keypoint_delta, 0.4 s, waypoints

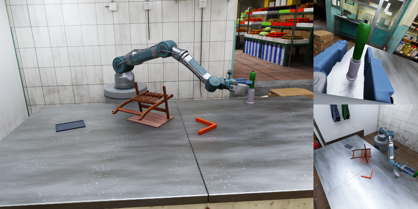R 566 395 1531, 97 5 22, 22 0 -98, 48. Base. Camera 534, -1 32 95, 100 3 0

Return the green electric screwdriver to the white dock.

R460464496500502498500502498 B500500500
